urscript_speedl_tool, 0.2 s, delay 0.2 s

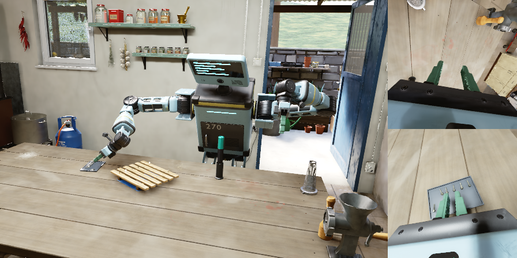R -546 644 1647, -76 64 13, 17 0 99, 14. L 422 363 1358, -10 91 -41, -22 -42 -88, 44. Base. Camera 691, 1 26 97, 100 -3 0

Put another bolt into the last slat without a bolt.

speedl(in_tool([0.001, 0.003, 0.014, 0.00, 0.00, 0.00]), a=5) # right
rq_move(222) # right
speedl(in_tool([0.000, 0.000, 0.000, 0.00, 0.00, 0.00]), a=5) # left
rq_move(154) # left
set_base([0.000, 0.000, 0.00])
